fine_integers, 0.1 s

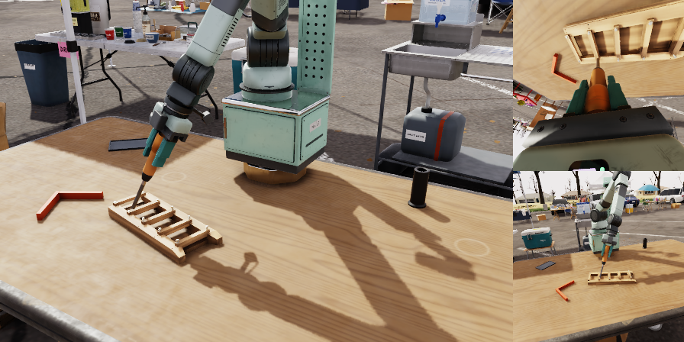R 433 -92 180, 27 -38 -88, 31 91 -29, 34. Camera 1232 675 616, -78 -47 -40, -52 86 0
43256,-9198,18024,3741,27397,-4945,3404

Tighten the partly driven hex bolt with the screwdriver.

42954,-8686,19577,3881,28213,-3883,0
